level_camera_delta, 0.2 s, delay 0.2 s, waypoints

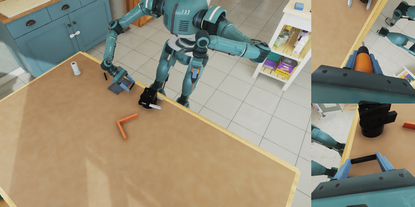R -166 977 961, 72 62 -30, -38 -1 -93, 74. L 214 727 810, 0 100 0, 31 0 95, 35. Base. Camera 1019, 0 77 64, 100 0 0

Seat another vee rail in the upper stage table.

R500508500499500494490 L500499501500500500490 B500500500
